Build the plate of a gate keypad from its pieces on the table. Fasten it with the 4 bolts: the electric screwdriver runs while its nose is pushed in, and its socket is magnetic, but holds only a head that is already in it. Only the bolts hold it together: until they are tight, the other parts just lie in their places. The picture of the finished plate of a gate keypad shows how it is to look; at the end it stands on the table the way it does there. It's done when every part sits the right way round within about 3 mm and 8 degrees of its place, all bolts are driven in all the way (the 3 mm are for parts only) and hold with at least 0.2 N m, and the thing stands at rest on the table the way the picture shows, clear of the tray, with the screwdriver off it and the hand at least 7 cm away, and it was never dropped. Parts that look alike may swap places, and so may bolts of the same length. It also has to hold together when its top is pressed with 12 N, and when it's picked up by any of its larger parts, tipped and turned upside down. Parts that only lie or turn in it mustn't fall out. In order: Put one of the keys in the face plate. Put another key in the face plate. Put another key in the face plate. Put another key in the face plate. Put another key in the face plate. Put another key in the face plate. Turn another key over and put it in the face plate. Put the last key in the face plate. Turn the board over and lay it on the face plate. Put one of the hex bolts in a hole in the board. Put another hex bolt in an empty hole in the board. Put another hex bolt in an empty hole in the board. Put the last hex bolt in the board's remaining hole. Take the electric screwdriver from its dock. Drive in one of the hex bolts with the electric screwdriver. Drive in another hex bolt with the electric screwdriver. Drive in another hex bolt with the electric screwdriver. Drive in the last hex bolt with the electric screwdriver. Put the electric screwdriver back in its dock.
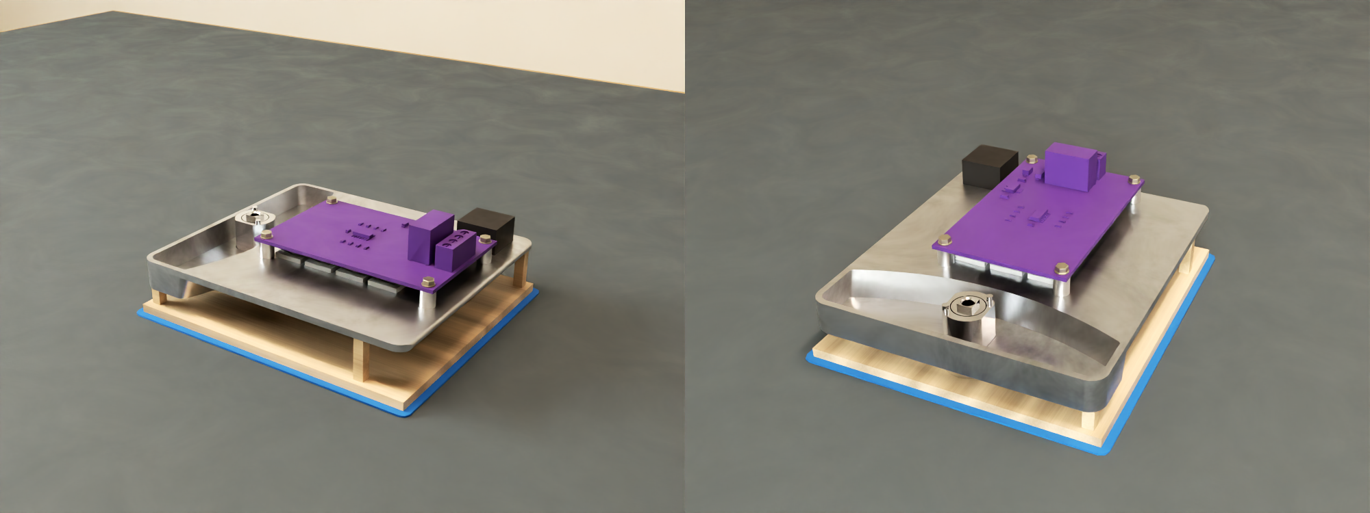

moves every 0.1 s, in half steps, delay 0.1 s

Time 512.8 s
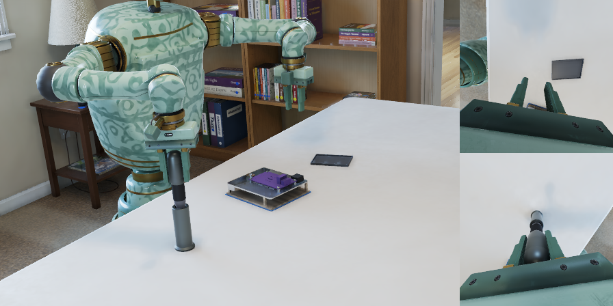C519 R458634592503600504401503511035e393581622 L537637730500600494579496439034e551593801

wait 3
R500498500
R500500500
R497504501
R497504501
R499504502
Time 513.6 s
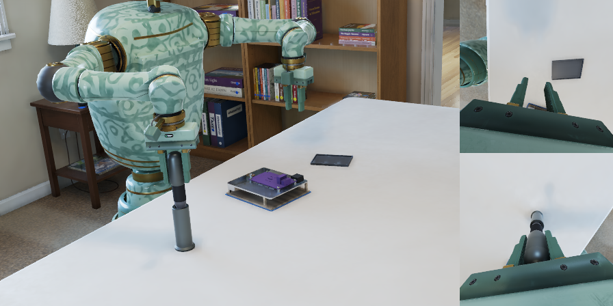C519 R458635592503600504401503511035e393581622 L537637730500600494579496439034e551593801

R499504502
hold
R500496500
hold
